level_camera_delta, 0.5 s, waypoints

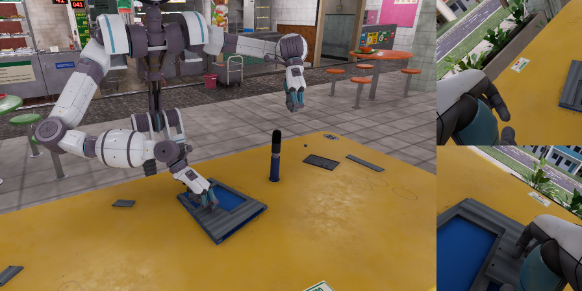R -72 676 929, 14 99 5, 71 -6 -70, 30, tips 24 23 133, 24 92 136, 9 55 81. L 276 368 1112, 1 100 1, -10 -1 100, 2, tips 24 -42 134, 26 -75 136, 9 -54 92. Base. Camera 1458, -1 42 91, 100 3 0

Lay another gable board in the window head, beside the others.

R500499497503500505492t500505499i501493499m500500512 L500501500500500500501t500501500i500501499 B500500500
